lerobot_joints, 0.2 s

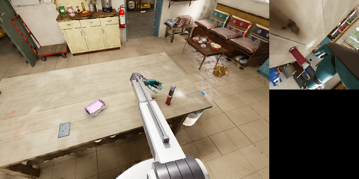R joints 5 75 246 -63 -97 7, 651 -237 140, -82 -54 -21, 57 -72 -39, 87, tips 15 -4 122, 21 98 121, 4 99 123, -12 100 120, -28 98 101. Torso joints 685. Base. Camera 31 149 905, 65 -19 -73, -27 -96 0
{"j1.pos": 4.7, "j2.pos": 75.1, "j3.pos": 245.6, "j4.pos": -62.8, "j5.pos": -96.8, "j6.pos": 7.4, "grip.pos": 94, "thumb_x.pos": 15.3, "thumb_y.pos": -4.0, "thumb_z.pos": 122.2, "index_x.pos": 20.9, "index_y.pos": 98.0, "index_z.pos": 120.8, "middle_x.pos": 4.3, "middle_y.pos": 98.6, "middle_z.pos": 123.1, "ring_x.pos": -12.4, "ring_y.pos": 99.7, "ring_z.pos": 119.7, "little_x.pos": -28.3, "little_y.pos": 97.8, "little_z.pos": 100.5, "t1.pos": 685.0, "forward.pos": 0.0, "left.pos": 0.0, "turn_left.pos": 0.0}

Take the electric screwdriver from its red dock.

{"j1.pos": 7.3, "j2.pos": 73.5, "j3.pos": 260.8, "j4.pos": -69.3, "j5.pos": -99.1, "j6.pos": 12.1, "grip.pos": 94, "thumb_x.pos": 15.3, "thumb_y.pos": -4.2, "thumb_z.pos": 122.1, "index_x.pos": 20.9, "index_y.pos": 97.9, "index_z.pos": 120.9, "middle_x.pos": 4.3, "middle_y.pos": 98.8, "middle_z.pos": 123.1, "ring_x.pos": -13.2, "ring_y.pos": 99.7, "ring_z.pos": 119.7, "little_x.pos": -27.5, "little_y.pos": 98.0, "little_z.pos": 100.4, "t1.pos": 685.0, "forward.pos": 0.0, "left.pos": 0.0, "turn_left.pos": 0.0}
